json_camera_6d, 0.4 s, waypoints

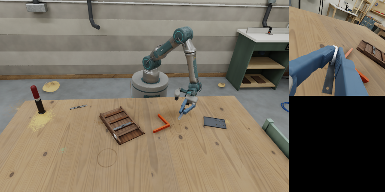R 250 107 1261, -49 71 -50, -87 -37 33, 7. Base. Camera 1654, 3 -82 -56
{"arm": {"position": [0.250, 0.107, 1.261], "rotation": [-0.041, -0.599, -0.800, -0.868, -0.374, 0.325], "gripper": 0.007}, "base": [0.000, 0.000, 0.000]}

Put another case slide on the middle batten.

{"arm": {"position": [0.102, 0.107, 1.256], "rotation": [-0.088, -0.610, -0.787, -0.783, -0.446, 0.433], "gripper": 0.007}, "base": [0.000, 0.000, 0.000]}
